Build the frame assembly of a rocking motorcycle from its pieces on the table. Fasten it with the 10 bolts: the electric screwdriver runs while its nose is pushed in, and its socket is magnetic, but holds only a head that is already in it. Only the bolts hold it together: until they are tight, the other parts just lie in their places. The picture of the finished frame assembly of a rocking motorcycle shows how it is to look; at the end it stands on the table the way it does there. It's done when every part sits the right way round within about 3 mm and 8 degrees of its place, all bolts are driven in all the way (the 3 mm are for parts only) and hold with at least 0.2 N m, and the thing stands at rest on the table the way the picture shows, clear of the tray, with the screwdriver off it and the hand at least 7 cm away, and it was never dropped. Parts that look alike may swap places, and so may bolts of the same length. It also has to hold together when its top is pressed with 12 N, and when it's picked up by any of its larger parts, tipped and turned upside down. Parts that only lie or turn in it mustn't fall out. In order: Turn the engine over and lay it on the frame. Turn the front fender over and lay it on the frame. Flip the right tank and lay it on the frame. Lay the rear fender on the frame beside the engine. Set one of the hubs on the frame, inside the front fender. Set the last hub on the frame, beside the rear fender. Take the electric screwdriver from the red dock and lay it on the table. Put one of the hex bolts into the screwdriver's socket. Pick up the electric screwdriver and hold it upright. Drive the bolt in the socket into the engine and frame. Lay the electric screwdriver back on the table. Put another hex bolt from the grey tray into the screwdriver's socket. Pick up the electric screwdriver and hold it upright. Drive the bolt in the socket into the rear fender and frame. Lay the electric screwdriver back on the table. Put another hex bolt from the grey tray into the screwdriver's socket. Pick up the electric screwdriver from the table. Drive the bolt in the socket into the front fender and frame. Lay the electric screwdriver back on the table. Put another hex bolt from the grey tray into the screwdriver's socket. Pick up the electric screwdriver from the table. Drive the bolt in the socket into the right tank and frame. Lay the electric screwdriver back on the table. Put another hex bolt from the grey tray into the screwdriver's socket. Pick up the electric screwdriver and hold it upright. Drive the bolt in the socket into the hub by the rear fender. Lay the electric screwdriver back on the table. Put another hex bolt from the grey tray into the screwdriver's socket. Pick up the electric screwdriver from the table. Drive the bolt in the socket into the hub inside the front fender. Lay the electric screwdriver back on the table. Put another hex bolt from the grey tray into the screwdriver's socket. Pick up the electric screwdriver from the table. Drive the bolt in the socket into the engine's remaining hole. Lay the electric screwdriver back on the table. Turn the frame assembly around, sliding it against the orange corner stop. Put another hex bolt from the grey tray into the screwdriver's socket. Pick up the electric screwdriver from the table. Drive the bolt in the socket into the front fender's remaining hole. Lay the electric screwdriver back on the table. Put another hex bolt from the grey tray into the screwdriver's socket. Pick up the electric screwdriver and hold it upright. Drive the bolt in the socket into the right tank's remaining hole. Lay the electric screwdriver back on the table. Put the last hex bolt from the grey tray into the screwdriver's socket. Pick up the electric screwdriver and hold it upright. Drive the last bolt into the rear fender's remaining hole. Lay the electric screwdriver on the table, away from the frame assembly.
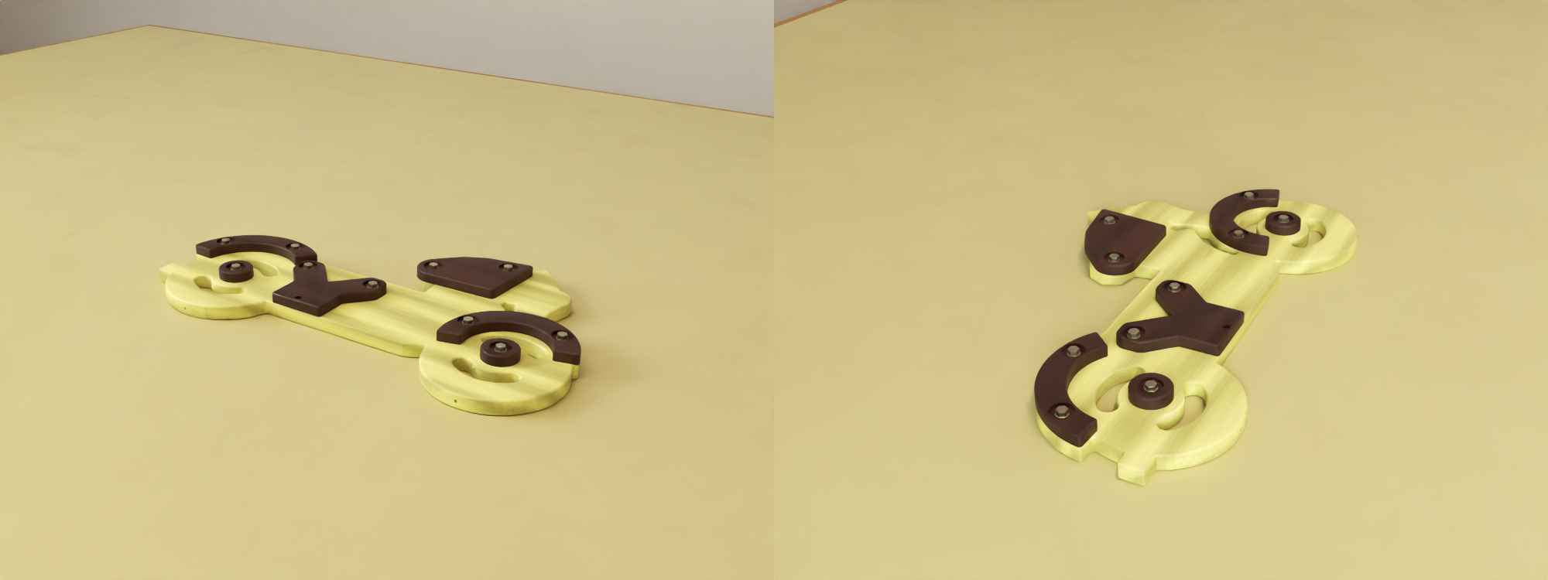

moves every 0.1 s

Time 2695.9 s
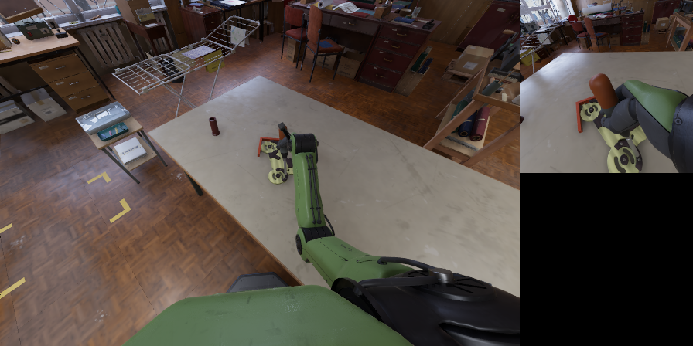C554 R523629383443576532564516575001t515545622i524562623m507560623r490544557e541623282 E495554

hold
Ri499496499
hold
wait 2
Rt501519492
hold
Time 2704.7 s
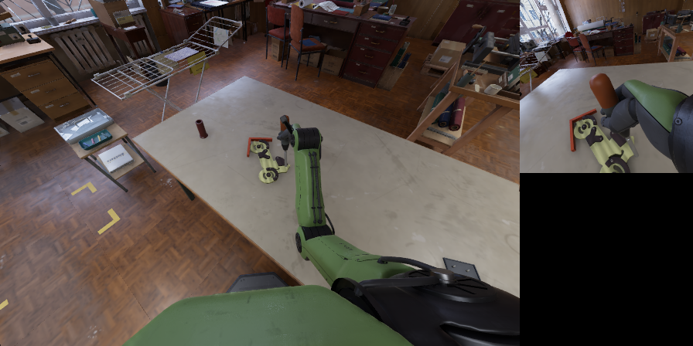C554 R522617383442572540564509577001t516546622i524563623m507560623r490544557e541622283 E495554

R513505501497502498500
R524509501495504496500t500519491i500495499
R535513500494505494500
R542515498492506493500
R546515496491507493500
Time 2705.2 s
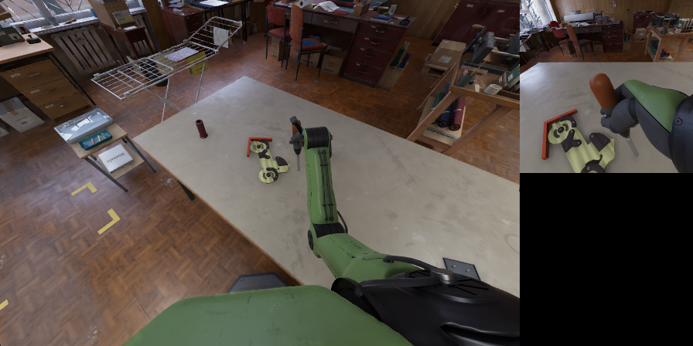C554 R536624384451579537570511571001t516546622i524563623m507560623r490544557e549621284 E495554

R547512494491508493500
R548511492491508493500
R549509490491509493500
R548509488491509493500
R548509487490509493500
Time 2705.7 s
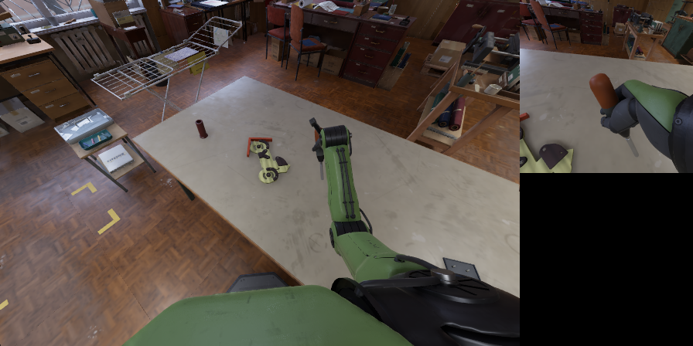C554 R563631379467590528582512556001t516546622i524563623m507560623r490544557e564618285 E495554

R547510486488509493500
R547510485488510494500
R546510483487511495500
R545510481487511495500
R544510480487511496500
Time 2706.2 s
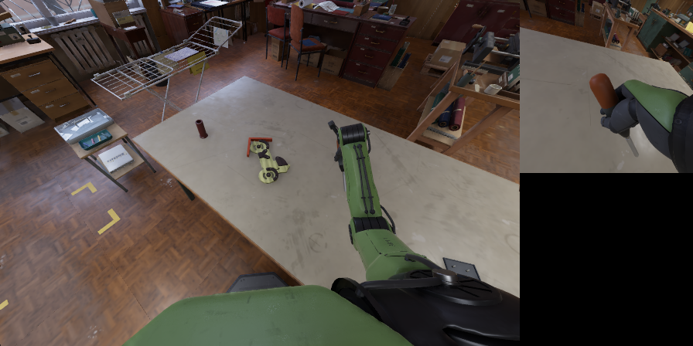C554 R584637372478597514591515539001t516546622i524563623m507560623r490544557e576614286 E495554

R544512479487512496500
R543512478487512496500
R543512476488513497500
R542511475488513497500
R542509474488513497500
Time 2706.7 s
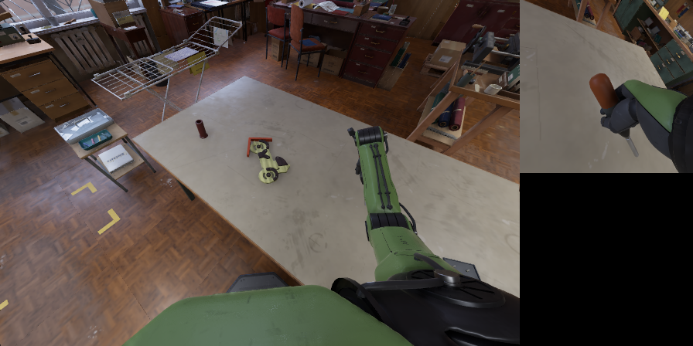C554 R609645359485599494598516511001t516546622i524563623m507560623r490544557e584609286 E495554

R542508473489513497500
R542507472490512496500
R541507471491512496500
R539507470491512496500
R539507468492512496500
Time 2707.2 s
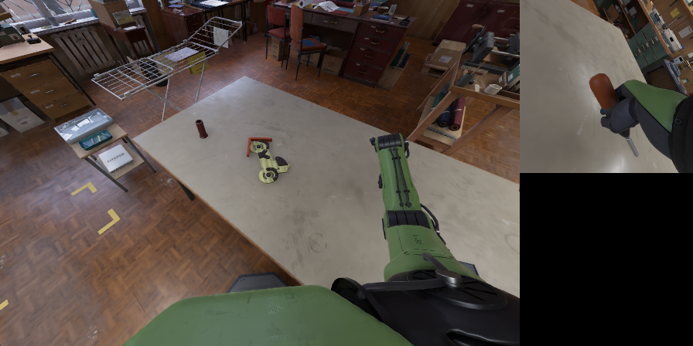C554 R630650345487597480599511487001t516546622i524563623m507560623r490544557e592603285 E495554

R539506467492512496500
R539505466493511496500
R537506467494510495500
R535508466495509495500t501519491
R531512468496507496500
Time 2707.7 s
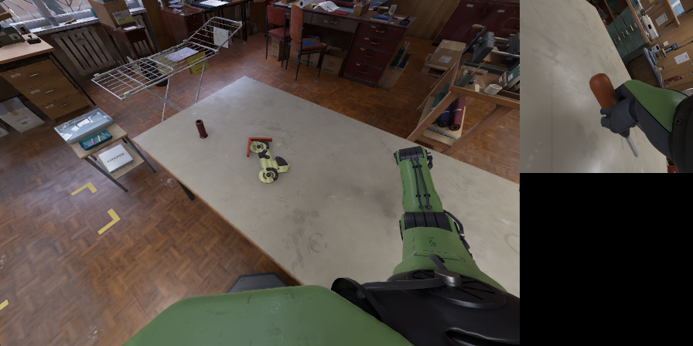C554 R650654328489595472595501468000t516546622i524563623m507560623r490544557e600598282 E495554

R525518473498504496500
R516520481
R507518491
R501512498501499500500
R499505500
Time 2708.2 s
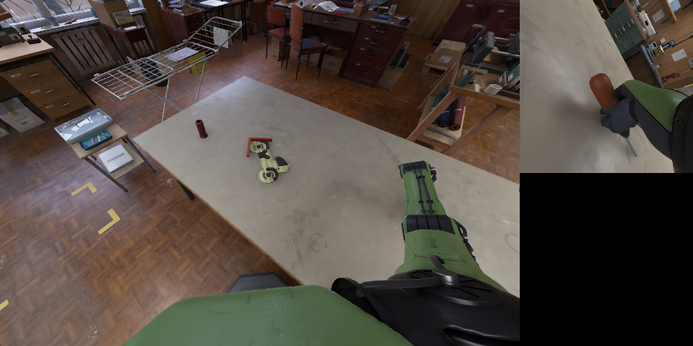C554 R656664321490596472594500466000t516546622i524563623m507560623r490544556e600599281 E495554

hold
hold
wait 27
R500499500t500513495i499497500m499493497
Rt500504499i500499500m500498499r500499500
R500499500t500499500i500501500m500501500r500500501
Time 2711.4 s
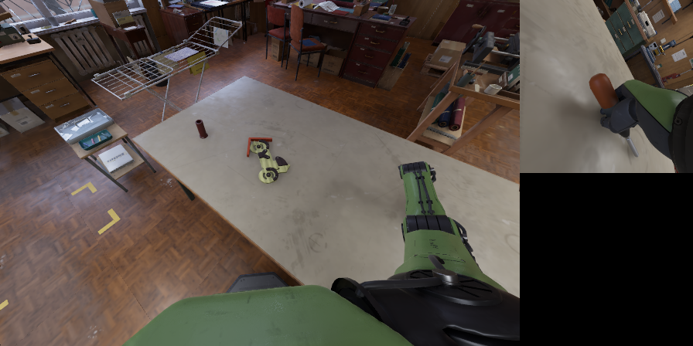C554 R657664321491596472594499466003t516545623i524564624m507560624r490544557e600599281 E495554

Rt500499500i500502500m500502500r500501500
Rt500498499i500503500m500503499r500501500
Rt500498499i500503500m500503499
Ri501503500
hold
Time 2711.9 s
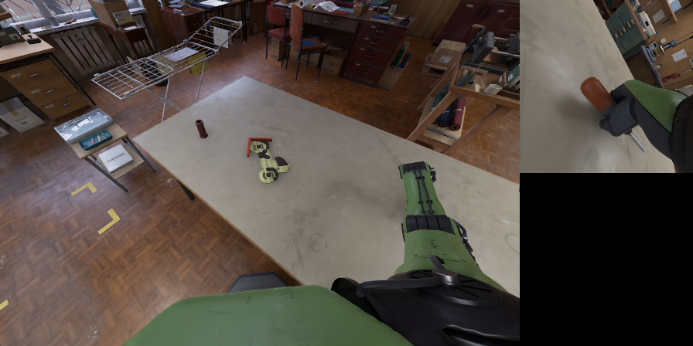C554 R657664321491596472594499466012t516540622i524567623m507566624r490545557e600599281 E495554

Rt499493501i500505501m499501500r500499501
Rt499487501i500508502m499503500r500497505
Rt499484501i499510502m499503500r500498505
Rt499487501i499510502m499503501r500499505
Rt499489500i499512501m499504500r500498504
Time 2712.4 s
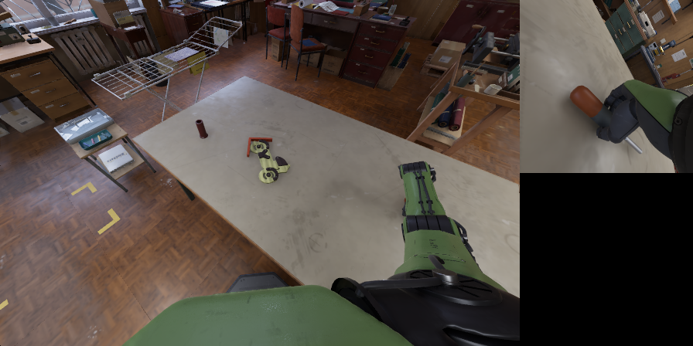C554 R657663321491596472594499466036t515523624i524576625m506571625r490542562e601599281 E495554

Rt500494500i499509500m499504500r500498504
Rt500494500i499513499m500508500
Rt501495500i500507499m501507500
Ri501499500
Rt500498500i501493500
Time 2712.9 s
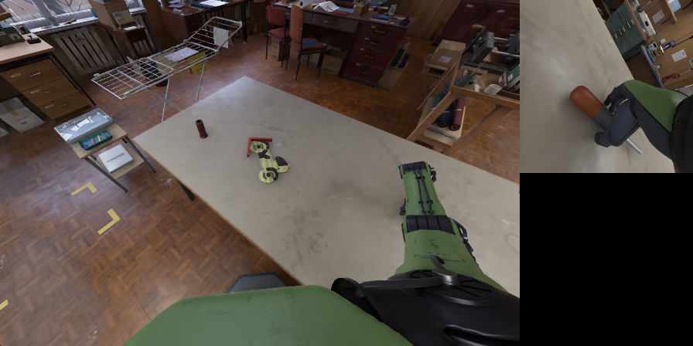C554 R657663321491596472594499466056t515514624i523589625m506580625r490540566e601599281 E495554

R500498500i501491500
R500493500i500494500
R500485500499501499500
R500478500498501499500
R500474500497502500500
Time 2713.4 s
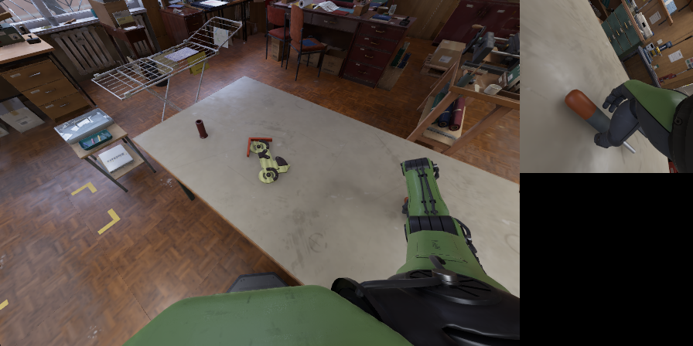C554 R657658321492595470594498465053t515513624i524580625m506581625r490540566e602598280 E495554

R500475500497503500500
R500480500498503501500
R499489500499502501500
hold
hold
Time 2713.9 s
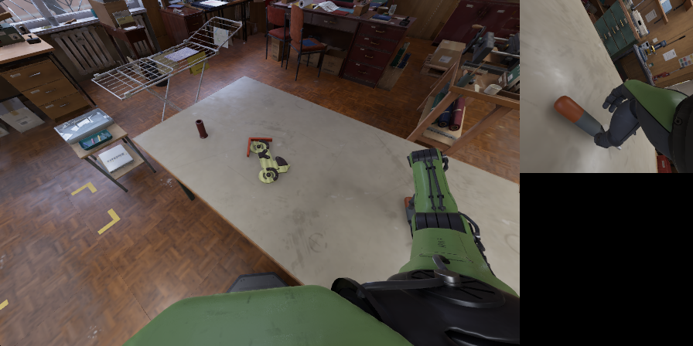C554 R657650321490594468592497462053t515513624i524580625m506581625r490540566e603595281 E495554

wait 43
Rt500498501i499504501m499495499
Rt500490501i497512501m499482489
Rt500482500i495517500m499469472
Rt500480499i494520498m500470458
Rt500484498i494514498m501484465
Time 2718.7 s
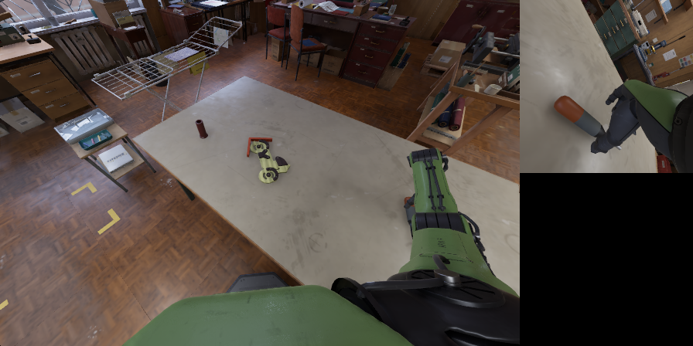C554 R657650321490594468592497462063t515496625i519599626m505549596r490540566e603596281 E495554

Rm501494479
Rm500499491
Ri500501500
hold
hold
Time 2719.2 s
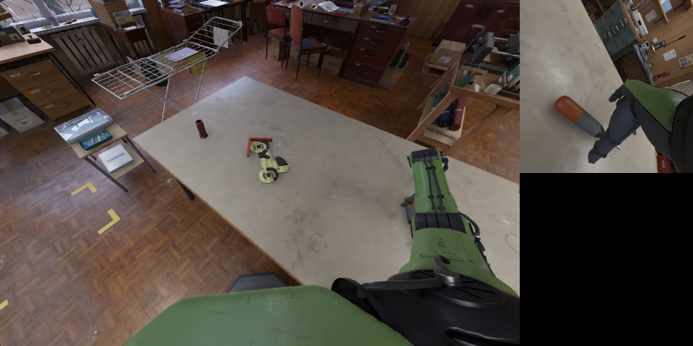C554 R657650321490594468592497462073t515488623i515606623m506544574r490540566e603596281 E495554

hold
R501500499 B500500497
R505500495499501499500 B500500485
R514501486498504499500 B500500467
R524502475497507499500 B500500450
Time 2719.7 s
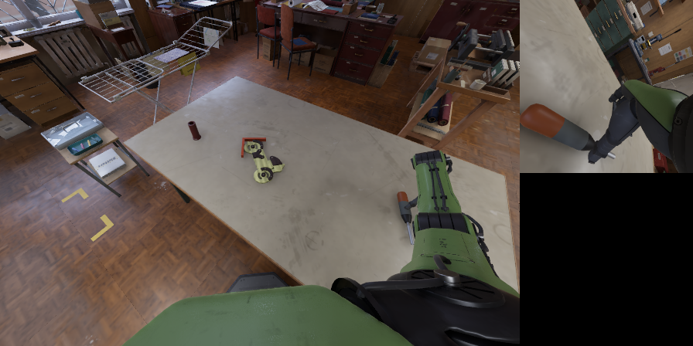C554 R659650318490594467592496460073t515487623i515606624m506544574r490540566e605595280 E495554

R529502470497508500500 B500500438
R526503471498508501500 B500500433
R518502479499506500500 B500500433
B500500440
R497499505500498499500 B500500452
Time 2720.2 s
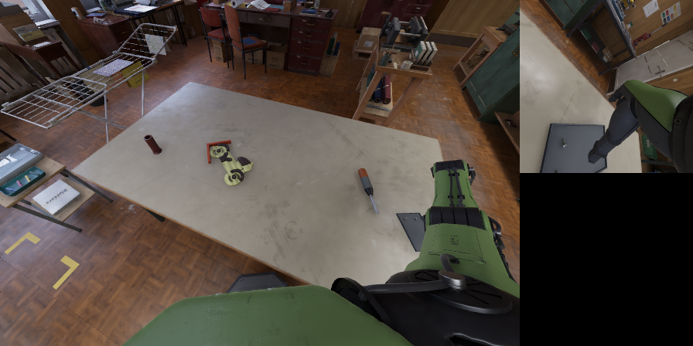C554 R670651307485593466586495450073t515487623i515606624m506544574r490540566e607589282 E495554

R486498517501495499500 B500500468
R475497527502493499500
R470497530502492500500
R473497527503493501500
R483498517502496501500
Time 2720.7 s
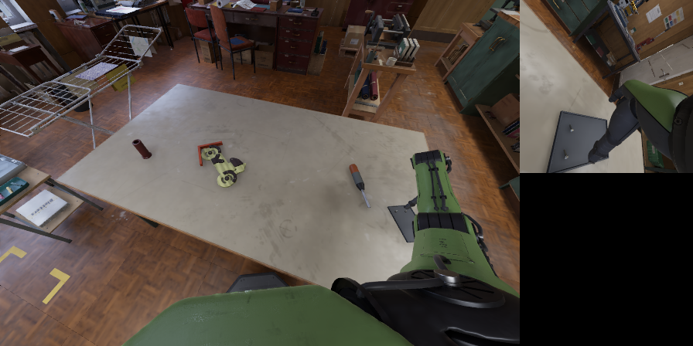C554 R658650320490594468592496461073t515487623i515606624m506544574r490540566e604595280 E495554

R492499508501498501500
hold
hold
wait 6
Rt501503501i500499500
R501501500501499498500t500514502i499491502
